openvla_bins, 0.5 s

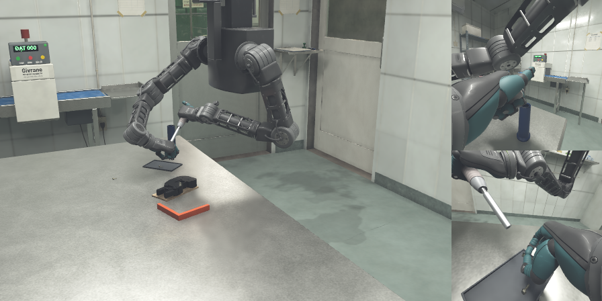R -244 38 2100, 14 71 69, 98 -18 -2, 0, tips 18 40 106, 19 53 107, 6 45 63, -10 43 56. L -189 -150 2292, -16 38 91, 88 48 -4, 0, tips 67 -94 79, 21 -34 71, 5 -31 62, -12 -29 58. Base. Camera 700, -1 -95 -30

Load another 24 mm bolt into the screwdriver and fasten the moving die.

115 124 114 161 192 131 0 128 128 128 128 128 128 128 128 128 128 128 128 128 128 128 128 128 128 0 128 128 128 128 128 128 128 128 128 128 128 128 128 128 128
